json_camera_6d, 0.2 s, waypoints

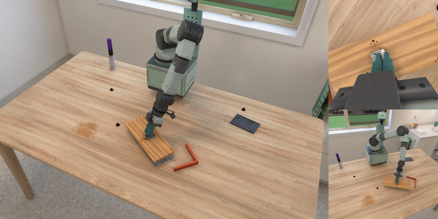R -85 117 1502, -41 78 47, -39 -62 68, 6. Camera 1160, 1 -75 -66
{"arm": {"position": [-0.085, 0.117, 1.502], "rotation": [-0.826, -0.091, -0.556, -0.391, -0.618, 0.682], "gripper": 0.006}}

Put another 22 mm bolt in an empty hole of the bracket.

{"arm": {"position": [-0.085, 0.120, 1.505], "rotation": [-0.826, -0.091, -0.556, -0.391, -0.618, 0.682], "gripper": 0.004}}
